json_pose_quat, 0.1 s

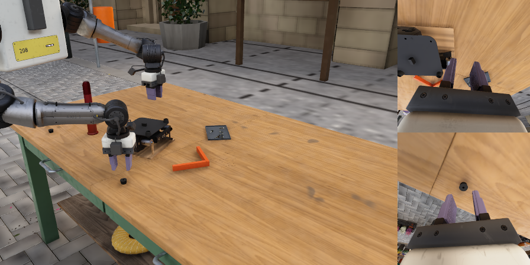R 602 -181 830, 0 0 -100, 90 43 0, 36. L 470 219 932, 0 0 -100, 8 100 0, 31. Base. Camera 1286 -961 1363, -42 82 -39, 89 45 -2
{"right": {"position": [0.602, -0.181, 0.830], "rotation": [0.002, -0.535, -0.845, 0.000], "gripper": 0.036}, "left": {"position": [0.470, 0.219, 0.932], "rotation": [0.000, -0.039, -0.999, -0.001], "gripper": 0.031}, "base": [0.000, 0.000, 0.000]}

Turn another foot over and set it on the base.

{"right": {"position": [0.601, -0.181, 0.819]}, "left": {"position": [0.470, 0.220, 0.932]}}
